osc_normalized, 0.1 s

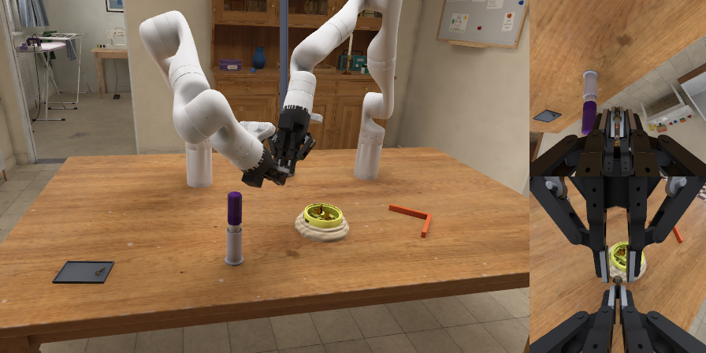R 527 -156 211, -50 60 -63, 69 71 14, 4. L 494 -127 231, 47 -27 -84, 67 72 15, 20. Camera 1357 -371 578, -90 20 -39, 20 98 4

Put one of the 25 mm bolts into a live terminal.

[0.000, 0.000, 0.000, 0.000, 0.000, 0.000, 0.96, 0.000, 0.000, 0.000, 0.000, 0.000, 0.000, 0.99]
